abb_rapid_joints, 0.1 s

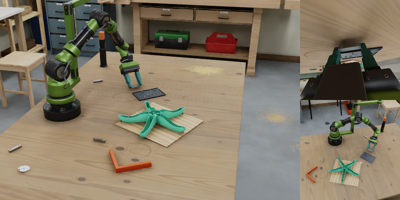R joints -57 49 20 92 -76 87 -58, 247 353 24, 44 -43 -79, 70 71 0, 51. Camera 789 -1380 809, -23 87 -44, 97 25 -1
MoveAbsJ [-56.9,48.5,20.3,91.6,-76.4,87.3,-58.3], vmax, fine, tool0;
g_MoveTo 51.1;

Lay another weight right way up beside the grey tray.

MoveAbsJ [-63.2,52.2,15.5,87.7,-80.7,95.2,-60.1], vmax, fine, tool0;
g_MoveTo 45.1;
